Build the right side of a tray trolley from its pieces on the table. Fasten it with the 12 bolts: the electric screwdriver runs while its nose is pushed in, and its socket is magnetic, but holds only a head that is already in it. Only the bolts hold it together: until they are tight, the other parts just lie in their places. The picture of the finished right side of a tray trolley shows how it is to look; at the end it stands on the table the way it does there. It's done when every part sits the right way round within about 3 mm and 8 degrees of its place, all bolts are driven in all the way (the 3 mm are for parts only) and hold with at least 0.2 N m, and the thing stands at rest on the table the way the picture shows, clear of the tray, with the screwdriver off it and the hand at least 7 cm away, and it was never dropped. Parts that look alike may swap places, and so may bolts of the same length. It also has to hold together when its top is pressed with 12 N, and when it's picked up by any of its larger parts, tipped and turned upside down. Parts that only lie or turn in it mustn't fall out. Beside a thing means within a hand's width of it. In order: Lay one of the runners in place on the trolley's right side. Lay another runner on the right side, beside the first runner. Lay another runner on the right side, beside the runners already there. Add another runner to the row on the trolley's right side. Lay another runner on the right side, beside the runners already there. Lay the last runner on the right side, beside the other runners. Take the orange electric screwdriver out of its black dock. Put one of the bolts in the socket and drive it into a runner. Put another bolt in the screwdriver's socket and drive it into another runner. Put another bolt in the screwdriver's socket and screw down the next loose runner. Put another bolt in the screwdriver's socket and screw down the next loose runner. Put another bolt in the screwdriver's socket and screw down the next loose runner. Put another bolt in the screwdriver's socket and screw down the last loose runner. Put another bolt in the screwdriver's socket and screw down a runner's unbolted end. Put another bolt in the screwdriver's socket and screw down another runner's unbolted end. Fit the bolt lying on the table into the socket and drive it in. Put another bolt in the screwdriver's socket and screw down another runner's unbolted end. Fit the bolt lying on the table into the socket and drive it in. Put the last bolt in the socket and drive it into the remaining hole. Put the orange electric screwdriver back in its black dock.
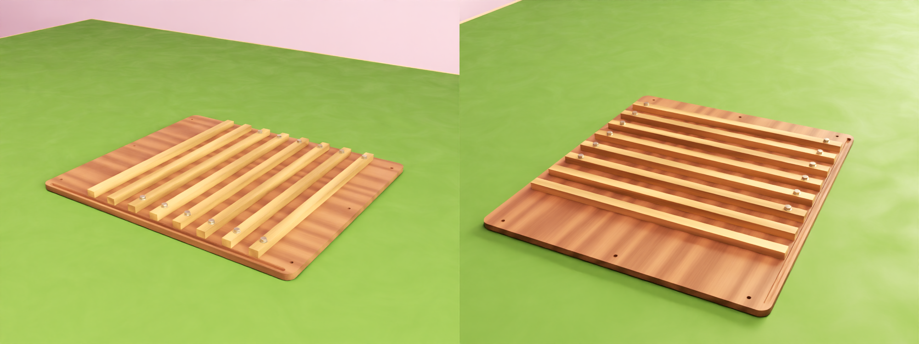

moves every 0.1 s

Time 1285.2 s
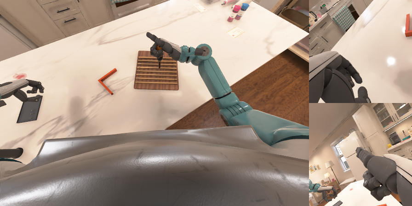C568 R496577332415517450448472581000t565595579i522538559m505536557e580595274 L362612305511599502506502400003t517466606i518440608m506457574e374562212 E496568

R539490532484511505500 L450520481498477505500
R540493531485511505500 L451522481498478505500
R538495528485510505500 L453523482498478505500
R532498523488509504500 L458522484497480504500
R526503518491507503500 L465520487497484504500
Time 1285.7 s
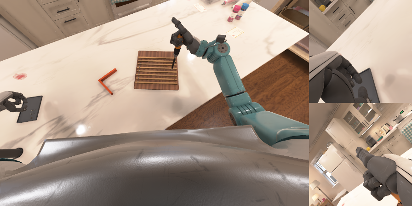C568 R516574347406497465466491593000t565595579i522538559m505536556e587593273 L337622297502600501543500410003t517466606i518440608m506457574e376566209 E496568

R517506512494504502500 L475515490498488503500
R509506507497502500500 L484510493499492502500
R503505503 L492505497
R501504501
hold
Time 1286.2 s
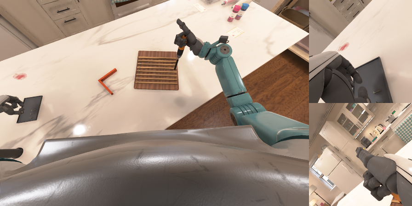C568 R519577350405495468468495595000t565595579i522538559m505536556e588593273 L331626295500600500552500414003t517466606i518440608m506457574e377567210 E496568

hold
hold
hold
hold
hold
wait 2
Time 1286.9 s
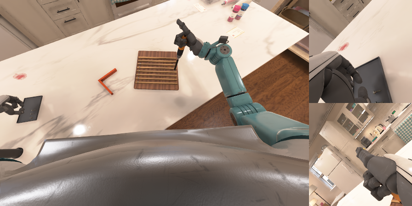C568 R519577350405495468468495595000t565595579i522538559m505536556e588593273 L331626295500600500552500414003t517466606i518440608m506457574e377567210 E496568

hold
hold
hold
hold
hold
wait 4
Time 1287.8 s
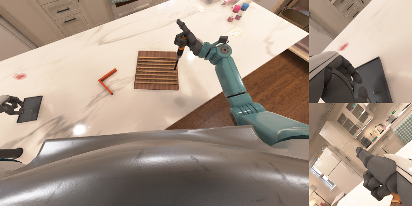C568 R519577350405495468468495595000t565595579i522538559m505536556e588593273 L331626295500600500552500414003t517466606i518440608m506457574e377567210 E496568

hold
hold
hold
hold
hold
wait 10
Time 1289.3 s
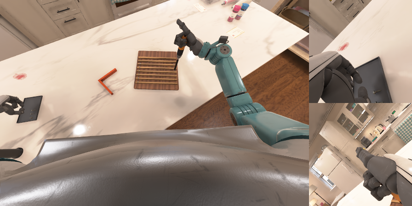C568 R519577350405495468468495595000t565595579i522538559m505536556e588593273 L331626295500600500552500414003t517466606i518440608m506457574e377567210 E496568

hold
hold
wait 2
R500501500
R501503500
R501503500
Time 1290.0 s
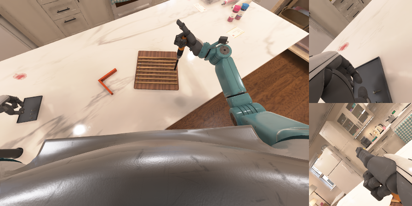C568 R519578350405495468468495595000t565595579i522538559m505536556e588593273 L331626295500600500552500414003t517466606i518440608m506457574e377567210 E496568

R500501500
R499501500
R500502500
R500502500
R500502500
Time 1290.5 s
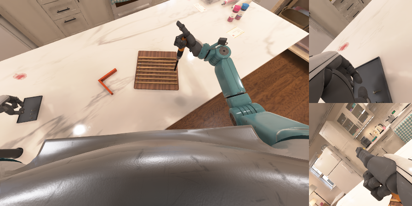C568 R519579350405495468468495595000t565595579i522538559m505536556e587594273 L331626295500600500552500414003t517466606i518440608m506457574e377567210 E496568

R500502500
hold
R500500500
R500500500
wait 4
R500500500
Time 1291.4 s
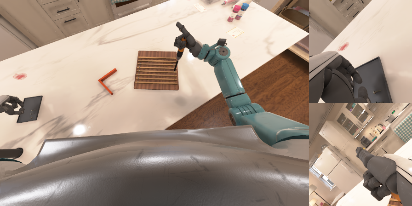C568 R519580350405495468468495595000t565595579i522538559m505536556e587594273 L331626295500600500552500414003t517466606i518440608m506457574e377567210 E496568

R500502500
R500503500
R500503500
R500502500
R500502500
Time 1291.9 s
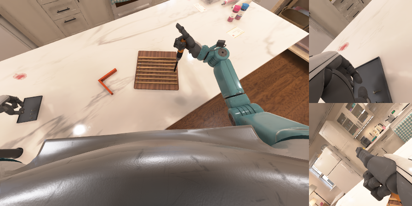C568 R519581350405495468468495595000t565595579i522538559m505536556e586594272 L331626295500600500552500414003t517466606i518440608m506457574e377567210 E496568

R500502500
R500503500499500499500
R500504500
hold
R500504500
hold
L500500500
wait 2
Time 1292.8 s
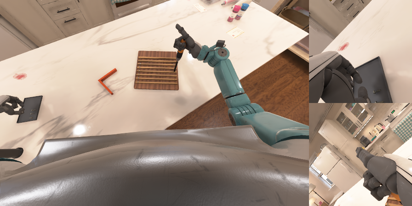C568 R517583350406496467467496594000t565595579i522538559m505536556e585595273 L330627293500600500552500415003t517466606i518440608m506457574e376569209 E496568

R500504500
hold
hold
hold
hold
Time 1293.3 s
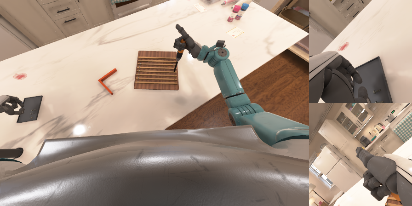C568 R517583350406496467467495594000t565595579i522538559m505536556e585595273 L330627293500600500552500415003t517466606i518440608m506457574e376569209 E496568

R500504500
hold
hold
hold
hold
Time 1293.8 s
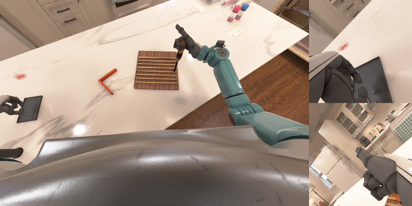C568 R517583350406496467467495594000t565595579i522538559m505536556e585595273 L330627293500600500552500415003t517466606i518440608m506457574e376569209 E496568

R500504500
hold
hold
hold
R500504500
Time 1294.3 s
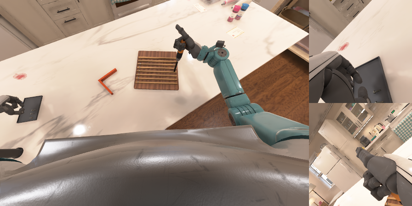C568 R517583350406496467467496594000t565595579i522538559m505536556e585595273 L330627293500600500552500415003t517466606i518440608m506457574e376569209 E496568

hold
hold
hold
hold
hold
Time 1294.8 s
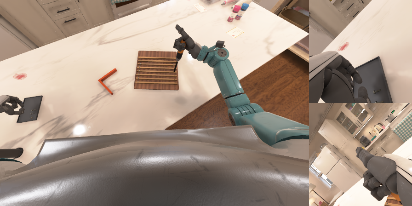C568 R517584350406496467467496594000t565595579i522538559m505536556e585595273 L330627293500600500552500415003t517466606i518440608m506457574e376569209 E496568

hold
R500504499
hold
hold
hold
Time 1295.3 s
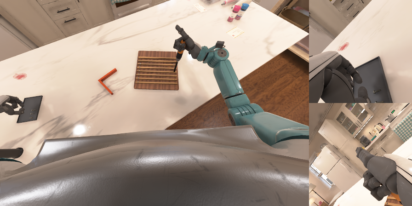C568 R517584350406496467467495594000t565595579i522538559m505536556e585595273 L330627293500600500552500415003t517466606i518440608m506457574e376569209 E496568

hold
R500504500
hold
hold
hold
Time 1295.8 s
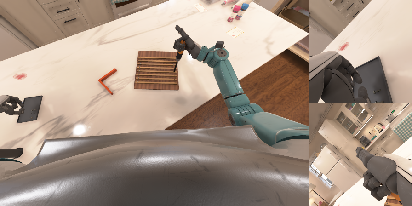C568 R517584350406496467467496594000t565595579i522538559m505536556e585595273 L330627293500600500552500415003t517466606i518440608m506457574e376569209 E496568

hold
R500504500
hold
hold
hold
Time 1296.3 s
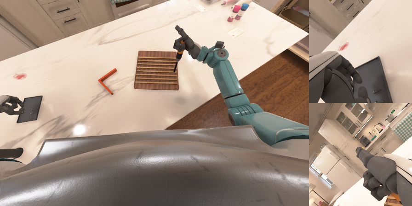C568 R517584350406496467467496594000t565595579i522538559m505536556e585595273 L330627293500600500552500415003t517466606i518440608m506457574e376569209 E496568

hold
Re464514495
hold
hold
hold
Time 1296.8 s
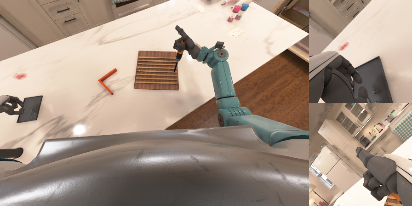C568 R520583350405496468468496595000t565595579i522538559m505536556e578598272 L331626295500600500552500414003t517466606i518440608m506457574e377567211 E496568

R501504500
hold
hold
R501504500499501501500
hold
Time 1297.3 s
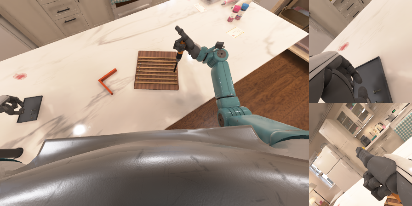C568 R517584350406496466467495594000t565595579i522538559m505535556e576599272 L330627293500600500552500415003t517466606i518440608m506457574e376569209 E496568

hold
R500504500
hold
R500505500
hold
R500504500
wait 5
R501503499499500501500
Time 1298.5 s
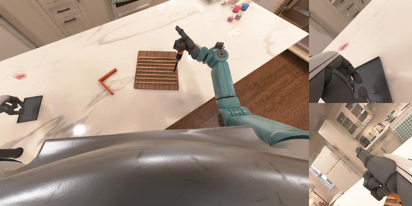C568 R517585350406496467468495594000t565595579i522538560m505536557e576599272 L330627293500600500552500415003t517466606i518440608m506457574e376569209 E496568

R502501497501500502500
R506501490504500505500
R511502483508500508500
R514504479511500509500
R515506478512499510500e499507483
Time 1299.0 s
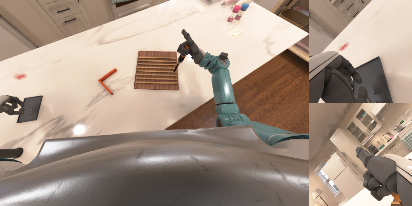C568 R522584342406492467469478593000t565595579i522538560m505536557e575602266 L330627293500600500552500415003t517466606i518440608m506457574e376569209 E496568

R515508478513499510500
R514509479512500509500
R510508483509500508500e497504491
R506506489506499505500
R504502495
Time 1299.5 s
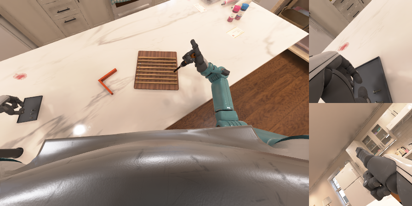C568 R528587334407487465473459587000t565595579i522538560m505536557e574604260 L330627293500600500552500415003t517466606i518440608m506457574e376569209 E496568

R502496497500499502500
R502489497
R502483497e507499498
R501481498
R500483500
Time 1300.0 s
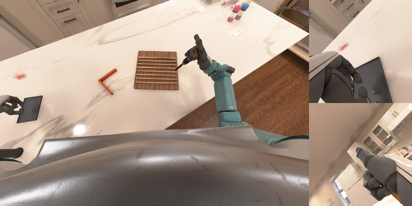C568 R529581333408485464473459587000t565595579i522538560m505535557e576604259 L330627293500600500552500415003t517466606i518440608m506457574e376569209 E496568

R500489500
hold
R500499500
hold
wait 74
L500501500500499500500
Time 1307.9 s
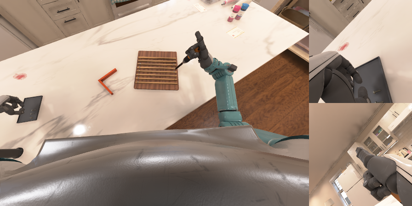C568 R531577333408485465474459587000t565595579i522538560m505535557e578603259 L331626295500600500552500414003t517466606i518440608m506457574e377567210 E496568

L502505500500498500500
L504510501500497500500
L505515502500496500500
L506518502500496500500
L504516501500497500500
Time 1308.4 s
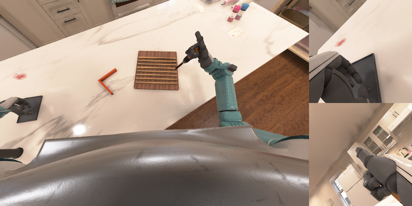C568 R531577333408485465474459587000t565595579i522538560m505535557e578603259 L334633295500600500557500418003t517466606i518440608m506457574e379571211 E496568

L502512500e501503502
L500509500
L499507500
L500506500
hold
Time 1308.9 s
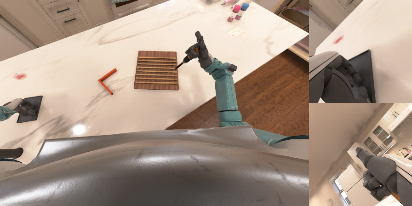C568 R531577333408485465474459587000t565595579i522538560m505535557e578603259 L334637295500600500557500418002t517466606i518440608m506457574e379572212 E496568

L500503499
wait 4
Lt500499500i500501501
Lt500496500i500504501
hold
Li500505500
Lt500498500i500505500
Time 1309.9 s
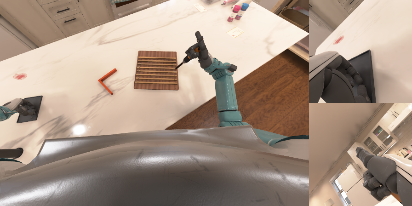C568 R529578333408485464473459587000t565595579i522538560m505535557e577604259 L332638294500600501558501419000t517462606i519444608m506457574e378574211 E496568

hold
Lt500502500i500500501
Lt500499499i500502499m500500499
Lt501496498i501504498m500500497
L501501499t501495498i501505498
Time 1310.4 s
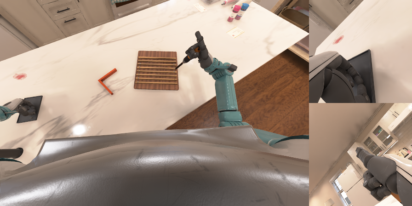C568 R531577333408485465474459587000t565595579i522538560m505535557e578603259 L333637296500600500557501418000t518461605i519448607m506456572e379572213 E496568

L501499499t501496498m500500497
L501495499i501505498m500500497
L500491500m500500497
L500486500t500496498m500500497
L500483500m500500497
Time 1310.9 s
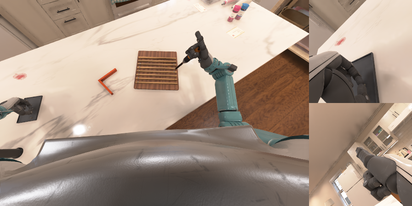C568 R531577333408485465474459587000t565595579i522538560m505535557e578603259 L334632295500600500557500418000t518461606i520448607m506456568e379571211 E496568

L499484500m500500497
L500488500m500500497
L500494500m500500497
L500498500
L500499500m500499498
